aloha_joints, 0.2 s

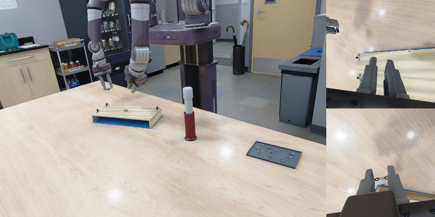R joints 5 34 56 78 21 19 98, 386 -188 102, -8 12 -99, -83 55 13, 26. L joints 5 57 16 97 63 43 -60, 407 81 147, -13 -62 -77, -12 78 -61, 17. Torso joints 818. Base. Camera 1014 999 487, -60 -70 -39, -73 67 -10
[0.081, 0.992, 0.282, 1.697, 1.106, 0.753, -1.055, 0.18, 0.084, 0.589, 0.975, 1.355, 0.373, 0.324, 1.717, 0.28, 0.818, 0.000, 0.000, 0.000]

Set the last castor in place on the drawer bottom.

[0.084, 0.978, 0.352, 1.681, 1.320, 0.832, -1.324, 0.18, 0.101, 0.556, 1.103, 1.193, 0.726, 0.509, 1.232, 0.24, 0.818, 0.000, 0.000, 0.000]
